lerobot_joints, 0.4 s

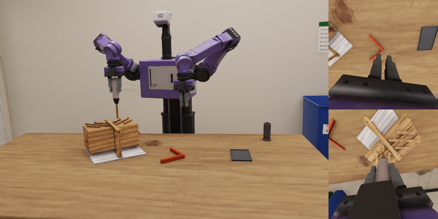R joints 139 23 51 90 -16 -95 60, 507 -111 1092, 0 0 -100, 26 -96 0, 35. L joints 155 42 26 112 -29 -81 59, 461 260 1022, 0 0 -100, 0 100 0, 14. Torso joints 729. Base. Camera 1859 765 1324, -89 -39 -21, -40 92 -4
{"right_j1.pos": 139.4, "right_j2.pos": 22.8, "right_j3.pos": 50.7, "right_j4.pos": 90.1, "right_j5.pos": -15.6, "right_j6.pos": -95.4, "right_j7.pos": 60.1, "right_grip.pos": 38, "left_j1.pos": 154.7, "left_j2.pos": 41.8, "left_j3.pos": 25.8, "left_j4.pos": 112.1, "left_j5.pos": -28.5, "left_j6.pos": -80.9, "left_j7.pos": 59.4, "left_grip.pos": 15, "t1.pos": 729.3, "forward.pos": 0.0, "left.pos": 0.0, "turn_left.pos": 0.0}

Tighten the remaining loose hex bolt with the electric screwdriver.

{"right_j1.pos": 137.0, "right_j2.pos": 20.1, "right_j3.pos": 50.5, "right_j4.pos": 83.8, "right_j5.pos": -15.0, "right_j6.pos": -96.5, "right_j7.pos": 57.9, "right_grip.pos": 1, "left_j1.pos": 154.8, "left_j2.pos": 41.8, "left_j3.pos": 25.8, "left_j4.pos": 112.2, "left_j5.pos": -28.5, "left_j6.pos": -80.8, "left_j7.pos": 59.4, "left_grip.pos": 15, "t1.pos": 729.4, "forward.pos": 0.0, "left.pos": 0.0, "turn_left.pos": 0.0}
